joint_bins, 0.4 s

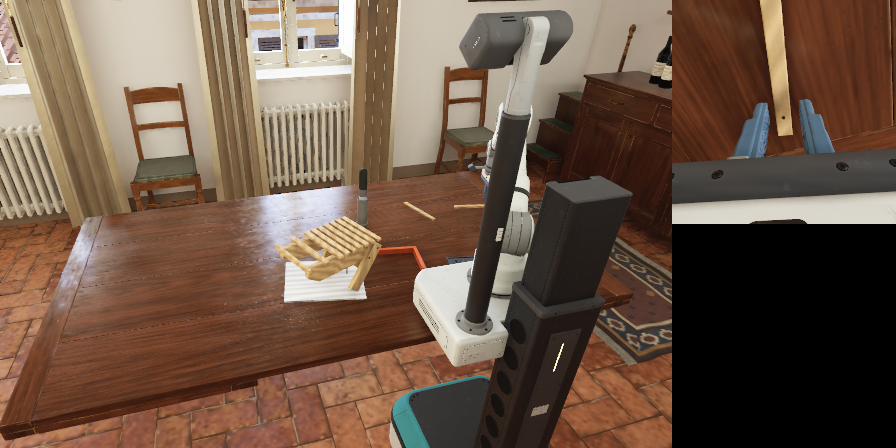R joints 30 55 75 0 50 -108, 630 -327 30, 0 0 -100, 98 -21 0, 28. Torso joints 455. Base. Camera -794 689 874, 84 -22 -50, -25 -97 0

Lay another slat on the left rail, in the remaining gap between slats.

128 130 128 128 125 128 65 128 128 128 128
